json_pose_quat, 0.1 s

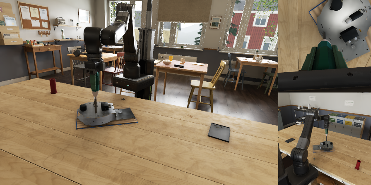R 686 233 977, 0 -2 -100, -91 -41 1, 31. Base. Camera 1214 813 1227, -80 -50 -34, -55 84 5
{"arm": {"position": [0.686, 0.233, 0.977], "rotation": [0.007, 0.841, -0.541, 0.004], "gripper": 0.031}, "base": [0.000, 0.000, 0.000]}

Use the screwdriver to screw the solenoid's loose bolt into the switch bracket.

{"arm": {"position": [0.686, 0.233, 0.975], "gripper": 0.021}}
